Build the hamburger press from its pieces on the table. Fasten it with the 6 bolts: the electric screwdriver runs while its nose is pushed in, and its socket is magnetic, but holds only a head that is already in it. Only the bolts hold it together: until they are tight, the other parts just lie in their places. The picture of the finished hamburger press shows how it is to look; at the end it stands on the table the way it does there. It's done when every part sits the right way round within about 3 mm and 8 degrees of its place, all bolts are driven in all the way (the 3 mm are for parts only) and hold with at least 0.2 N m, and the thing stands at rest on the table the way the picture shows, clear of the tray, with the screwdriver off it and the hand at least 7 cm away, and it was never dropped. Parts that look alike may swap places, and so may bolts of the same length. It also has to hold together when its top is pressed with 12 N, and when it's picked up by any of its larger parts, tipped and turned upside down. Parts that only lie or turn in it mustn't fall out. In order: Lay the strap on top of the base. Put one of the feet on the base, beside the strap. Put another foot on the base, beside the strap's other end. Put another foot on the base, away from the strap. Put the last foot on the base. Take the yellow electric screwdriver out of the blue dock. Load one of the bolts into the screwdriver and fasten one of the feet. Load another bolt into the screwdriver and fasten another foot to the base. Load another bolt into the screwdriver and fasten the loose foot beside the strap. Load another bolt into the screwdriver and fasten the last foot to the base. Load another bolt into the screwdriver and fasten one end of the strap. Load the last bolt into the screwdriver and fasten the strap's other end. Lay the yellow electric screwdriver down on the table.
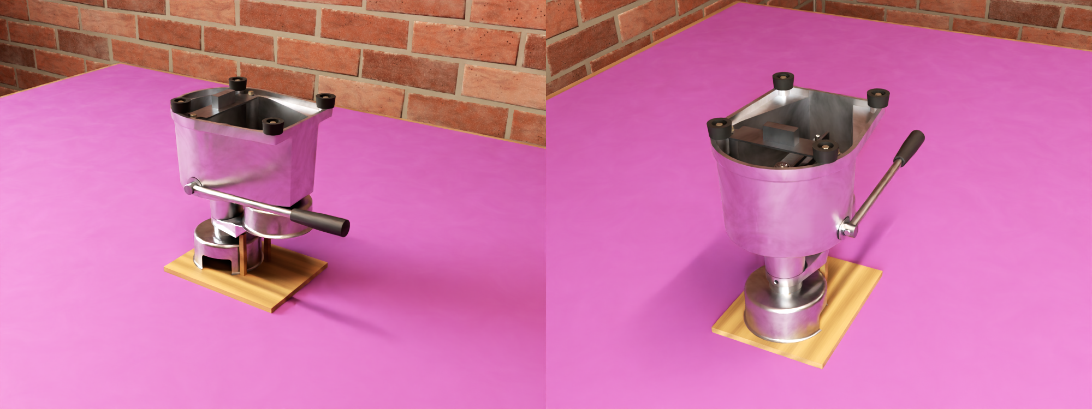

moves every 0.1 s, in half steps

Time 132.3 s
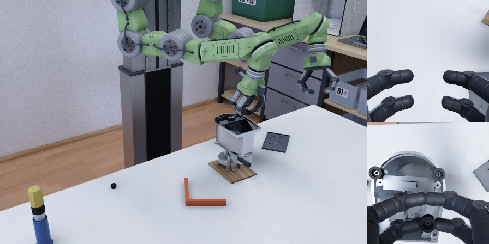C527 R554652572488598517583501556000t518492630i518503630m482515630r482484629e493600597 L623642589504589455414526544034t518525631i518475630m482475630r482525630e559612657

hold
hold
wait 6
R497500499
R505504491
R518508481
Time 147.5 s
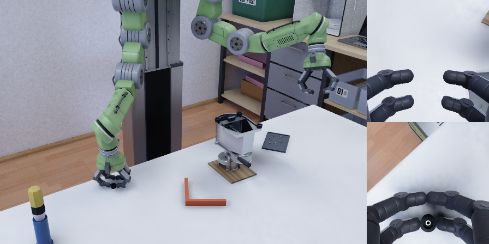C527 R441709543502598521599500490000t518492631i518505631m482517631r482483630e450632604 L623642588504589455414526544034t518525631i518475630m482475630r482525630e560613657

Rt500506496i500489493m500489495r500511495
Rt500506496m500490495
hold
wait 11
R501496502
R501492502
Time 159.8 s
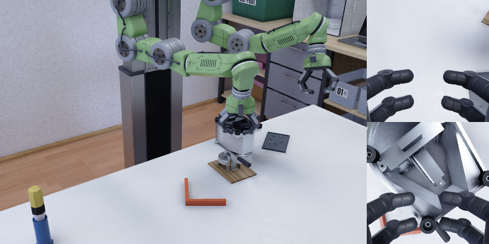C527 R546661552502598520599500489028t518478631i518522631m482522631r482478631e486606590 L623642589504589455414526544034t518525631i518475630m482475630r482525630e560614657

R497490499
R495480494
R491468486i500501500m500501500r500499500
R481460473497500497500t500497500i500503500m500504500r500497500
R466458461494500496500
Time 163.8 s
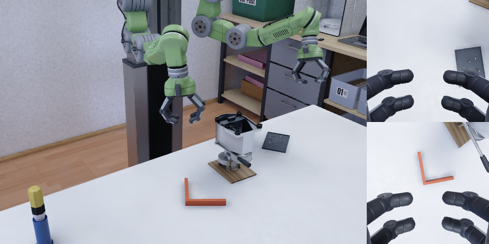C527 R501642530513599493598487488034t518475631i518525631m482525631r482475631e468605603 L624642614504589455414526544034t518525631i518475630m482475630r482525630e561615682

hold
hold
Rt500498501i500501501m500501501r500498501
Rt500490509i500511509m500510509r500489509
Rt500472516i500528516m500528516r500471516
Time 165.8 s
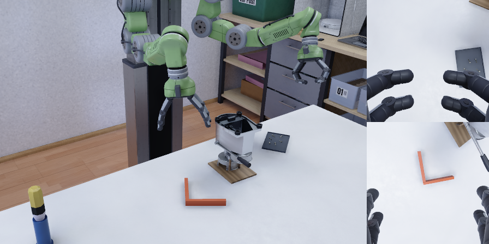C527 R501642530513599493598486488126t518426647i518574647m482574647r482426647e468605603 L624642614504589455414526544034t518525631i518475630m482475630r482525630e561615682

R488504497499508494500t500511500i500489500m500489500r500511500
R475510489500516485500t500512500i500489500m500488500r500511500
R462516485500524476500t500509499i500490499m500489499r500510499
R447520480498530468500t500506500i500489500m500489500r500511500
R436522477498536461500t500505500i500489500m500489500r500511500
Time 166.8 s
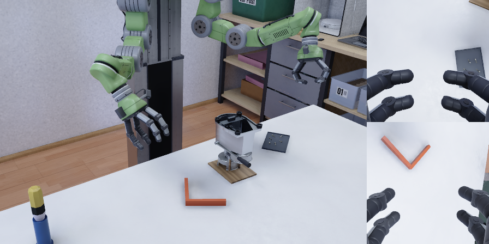C527 R475651518557576469552437443085t518447647i518548647m482549647r482452647e450618612 L624642614504589455414526544034t518525631i518475630m482475630r482525630e561615682

R432520481495542456500t500508500i500483499m500482499r500517499
R433520480495542456500t500514499i500481498m500481498r500519498
R435522479494542459500t500503500i500507500m500506500r500493500
R440522479494542459500
R441524481493544457500m500515501
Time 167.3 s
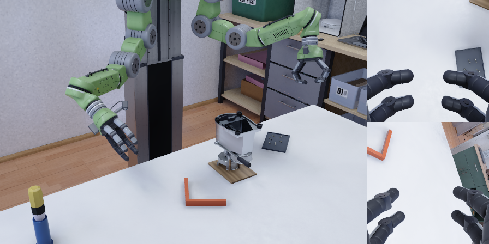C527 R458656511565549442501424435075t518453647i518545647m482544647r482456647e444626619 L624642614504589455414526544034t518525631i518475630m482475630r482525630e561615682

R441524483493544457500
R443526482494544459500
R446526483494544459500
R446528483496544458500
R446526483496544458500
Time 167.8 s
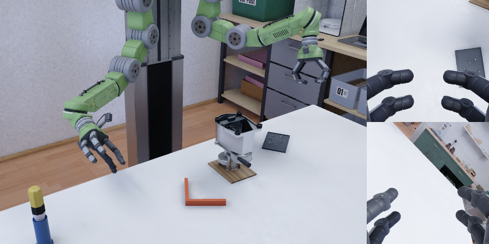C527 R442662505551524417448432449079t518453647i518548647m482548647r482452647e444633625 L624642614504589455414526544034t518525631i518475630m482475630r482525630e561615682

R443524482496546458500
R442522480495546460500
R441520481497546460500
R438516480496544458500
R438516480496544458500
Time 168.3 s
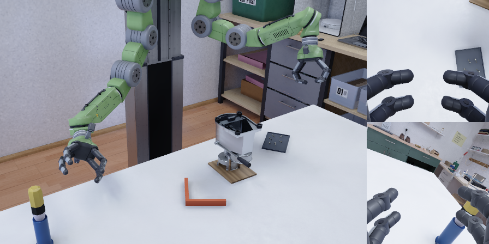C527 R424667500519507402412458479080t518452647i518548647m482548647r482452647e444638626 L624642614504589455414526544034t518525631i518475630m482475630r482525630e561615682

R437516478498544457500
R437516478500542456500
R440514479499540459500
R448512482500534462500
R462510485501526469500
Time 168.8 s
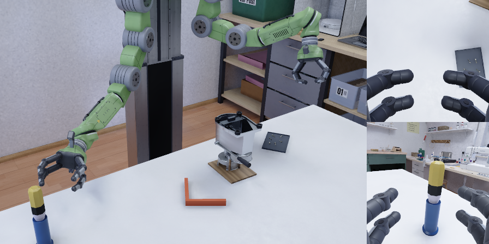C527 R407672495487506401401493512080t518453647i518548647m482548647r482452647e444641623 L624642614504589455414526544034t518525631i518475630m482475630r482525630e561615682

R477506489500518480500
R489504494501510488500
R495500498
hold
hold
hold
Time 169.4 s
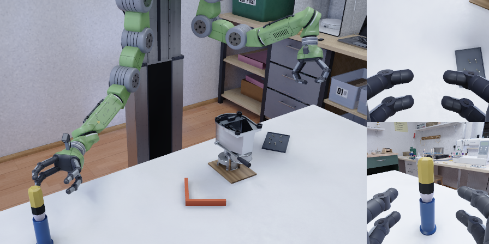C527 R405673493482508402402500518080t518452647i518548647m482548647r482452647e444641621 L624642614504589455414526544034t518525631i518475630m482475630r482525630e561615682

hold
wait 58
R496496502498498501500
R494496501498494501500
R487496501500488500500
R482496499500482500500
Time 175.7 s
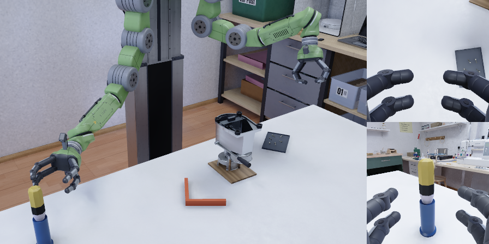C527 R403673493488507401401500512080t518452647i518548647m482548647r482452647e442640619 L624642614504589455414526544034t518525631i518475630m482475630r482525630e561615682

R480496500500476500500
R479496498499474498500e459472468
R480496500499476498500
R481496502500478500500
R486498502503484501500
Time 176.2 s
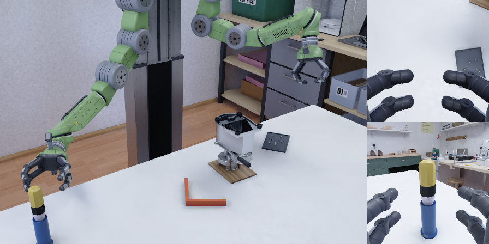C527 R399672492508506401400500492080t518452647i518548647m482548647r482452647e433634612 L623642614504589455414526544034t518525631i518475630m482475630r482525630e561614682

R491496500502490499500
R496496502500494500500
hold
hold
R501498502
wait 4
R501496502
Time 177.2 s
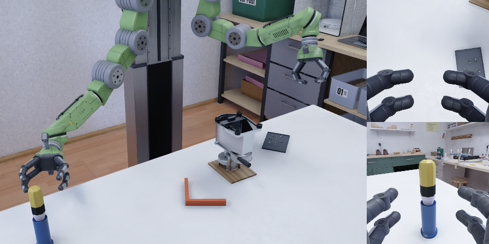C527 R398672492512507401401501488080t518452647i518548647m482548647r482452647e430633610 L624642614504589455414526544034t518525631i518475630m482475630r482525630e561614682

Re504514505 Le505510497
Re506522508 L500498504
R499498503e507526510 Le508518494
Re506524508 L501496502
Re507528510 Le508518494
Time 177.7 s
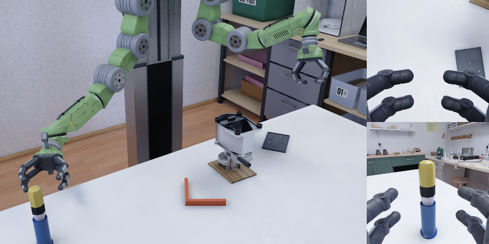C527 R398672492512507401401501488080t518452647i518548647m482548647r482452647e431638612 L624642614504589455414526544034t518525631i518475630m482475630r482525630e562618681

Re509530509 Le508516494
R501496502e507530510 Le510518493
Re506530508 Le510518493
Re506530508
Re505528506 Le508516494
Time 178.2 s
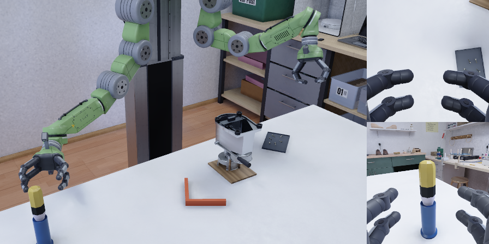C527 R398672492512507401401501488080t518452647i518548647m482548647r482452647e433645615 L624642614504589455414526544034t518525631i518475630m482475630r482525630e564622680

Re505526506 Le510520493
Re504524505 Le512522492
R501498502e503522503 Le512520492
R501500502
Re501514502 L499500503e506512495
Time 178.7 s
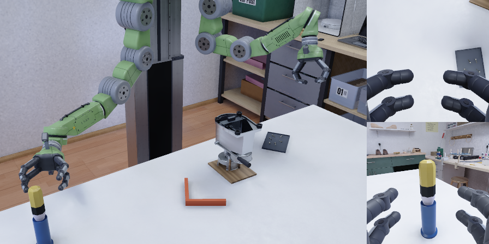C527 R398672492512507401401501488080t518452647i518548647m482548647r482452647e434651616 L624642614504589455414526544034t518525631i518475630m482475630r482525630e567627679

hold
R499500503 L499502503
hold
hold
hold
hold
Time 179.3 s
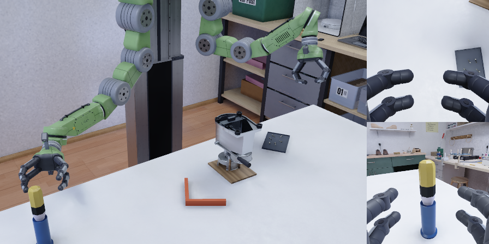C527 R398672492512507401401501488080t518452647i518548647m482548647r482452647e434652616 L624642614504589455414526544034t518525631i518475630m482475630r482525630e567628678

hold
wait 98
L501502502
R501496502 L501508502
Re503516503 L501518502e502518499
Re504526505 L499526503
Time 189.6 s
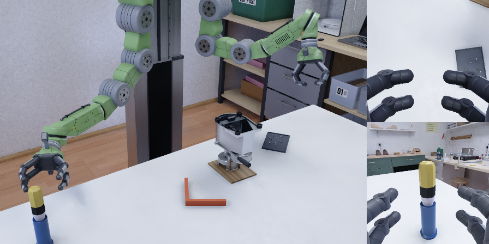C527 R398672492512507401401501488080t518452647i518548647m482548647r482452647e434653616 L624645614504589455414526544034t518525631i518475630m482475630r482525630e567630678

Re504530505 L499532503e502536499
Re503526503 L499534503
Re503528503 L502538504e502540499
R499496503e502526504 L502536504
Re501524502 L499532503
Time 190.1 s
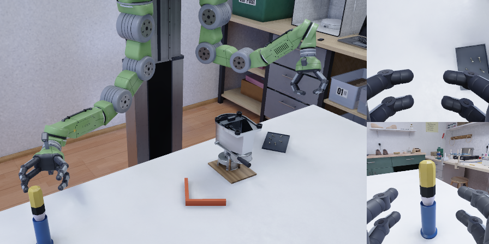C527 R398672492512507401401501488080t518452647i518548647m482548647r482452647e435661617 L624654614504589455414526544034t518525631i518475630m482475630r482525630e567640678

R499498503 L499528503
Re501516502 L499520503e502522499
L501510502
R501500502
hold
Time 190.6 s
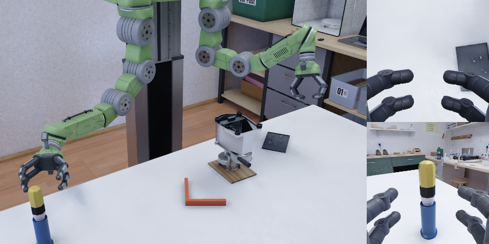C527 R398672492512507401401501488080t518452647i518548647m482548647r482452647e435664617 L624658614504589455414526544034t518525631i518475630m482475630r482525630e567644678

hold
hold
L499500503
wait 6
R500498500t500505500i500495500m500495500r500505500
R497498495500496500500t500511500i500490500m500489500r500510500
R496498486500488500500t500512500i500488500m500488500r500512500
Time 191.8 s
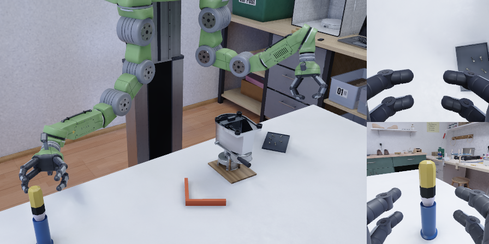C527 R398672491514507401401500486067t518459647i518542647m482542647r482458647e434664616 L624658614504589455414526544034t518525631i518475630m482475630r482525630e567644678

R495500476500482500500t500501500i500497500m500496500r500504500
R493500466500476500500t500505499i500490499m500490499r500510499
R491498458500470500500t500510498i500484497m500484497r500516497
R493496457500468500500t500514497i500480496m500481496r500519496
R496496458500472500500t500500501i500502501m500503501r500498501
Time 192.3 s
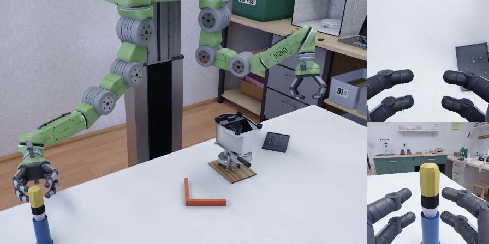C527 R397672480537506407407501463035t518473645i518523644m482523644r482477644e421656601 L623658613504589455414526544034t518525631i518475630m482475630r482525630e567644678

R502498462501480502500i500509502r500491502
R507496464501488502500t500493502
R512498468t500497500
R514498474
R513498481
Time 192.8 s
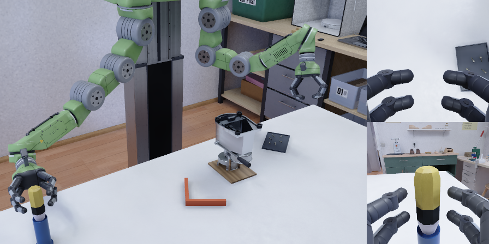C527 R400673471545506411411500455053t518465647i518534646m482535647r482466646e414645588 L624658614504589455414526544034t518525631i518475630m482475630r482525630e567644678

R508498488
R504498494
R501498497500498500500
hold
hold
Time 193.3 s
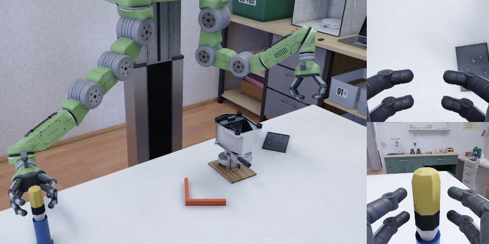C527 R400673469545507411411500455053t518465647i518534646m482535647r482466646e413642585 L623658614504589455414526544034t518525631i518475630m482475630r482525630e567644678

hold
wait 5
Rt500505500i500495500m500495500r500505500
hold
Rt500505500i500495500m500495500
Rt500505500i500495500m500495500r500505500
